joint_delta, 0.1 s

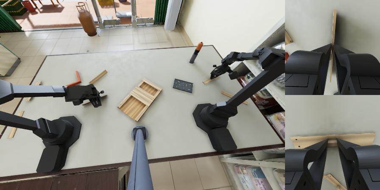R joints -27 12 117 0 51 -50, 375 -630 17, 0 0 -100, 39 -92 0, 17. L joints 57 -1 136 -29 45 9, 272 275 26, 32 14 -94, -87 -35 -35, 3. Head -6 60. Camera -94 -7 652, 50 -5 -87, -10 -100 0

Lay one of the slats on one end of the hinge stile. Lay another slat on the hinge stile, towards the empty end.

R500500500500500500496 L505503504477496516521
